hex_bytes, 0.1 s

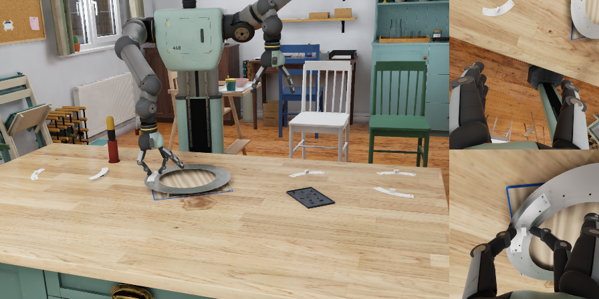R -277 584 1736, 6 100 -1, 98 -5 21, 22, tips 0 -22 145, 23 98 133, 0 18 147, -23 98 133. L 173 328 1909, 0 100 0, -100 0 7, 126, tips 0 76 145, 23 -74 147, 0 -74 147, -23 -74 147. Base. Camera 622, -1 28 96, 100 4 0

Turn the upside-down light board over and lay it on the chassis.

8008147C2800800800D3080081E7FE800800800800800800800800800800800800800800800000800800800800800800800800800800800800800800800
